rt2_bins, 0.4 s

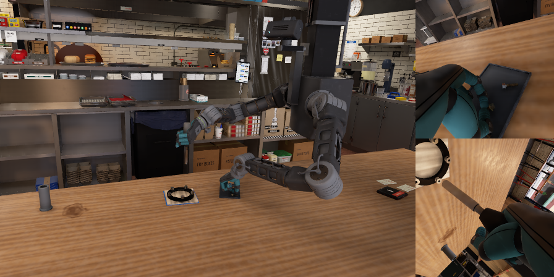R 658 97 252, 97 -2 -25, -7 93 -37, 0, tips 37 65 102, 20 36 71, 5 37 70, -9 34 66. L 380 109 5, -18 -12 -98, -73 68 5, 0, tips 19 -41 106, 23 -54 107, 7 -45 65, -10 -42 58. Base. Camera 564 1396 623, -5 -96 -27, -100 4 3

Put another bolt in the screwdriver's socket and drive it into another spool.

0 128 128 128 128 128 128 255 128 128 128 128 128 128 129 128 128 128 128 128 134 127 174 108 144 129 255 128 126 127 128 130 127 128 128 128 128 128 128 128 128 128
